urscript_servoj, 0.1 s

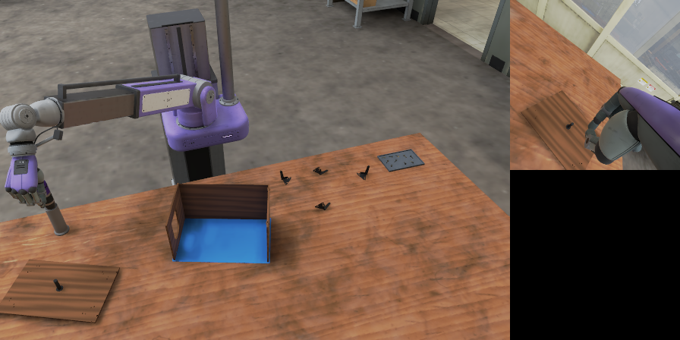R joints 47 111 248 22 -81 -35, 624 -500 258, -1 1 -100, 99 -16 -1, 0, tips 17 40 117, 18 53 119, 7 32 76, -8 29 69, -16 30 60. Torso joints 455. Base. Camera 1567 -168 1031, -74 20 -64, 29 96 -3
servoj([0.8198, 1.9427, 0.248, 0.3770, -1.4191, -0.6082])
rq_move(255)
set_thumb([0.017, 0.040, 0.117])
set_index([0.018, 0.053, 0.119])
set_middle([0.007, 0.032, 0.076])
set_ring([-0.008, 0.029, 0.069])
set_little([-0.016, 0.030, 0.060])
set_torso([0.455])
set_base([0.000, 0.000, 0.0000])

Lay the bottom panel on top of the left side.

servoj([0.7929, 1.8716, 0.248, 0.3333, -1.3122, -0.5541])
rq_move(208)
set_thumb([0.016, 0.023, 0.106])
set_index([0.017, 0.070, 0.107])
set_middle([0.007, 0.035, 0.084])
set_ring([-0.009, 0.030, 0.074])
set_little([-0.018, 0.032, 0.071])
